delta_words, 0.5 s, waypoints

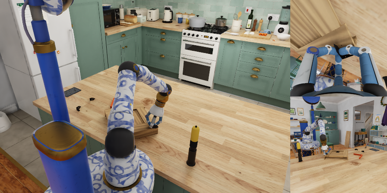R 34 807 1062, -32 94 -12, 73 17 -66, 0, tips 0 -8 132, 7 4 132, -7 4 133. Base. Camera 868, 0 49 87, 100 0 0

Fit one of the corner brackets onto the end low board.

R right 1 tipaway 2 tipright 5 open 2t500499500i501500500m499500500 B500500500
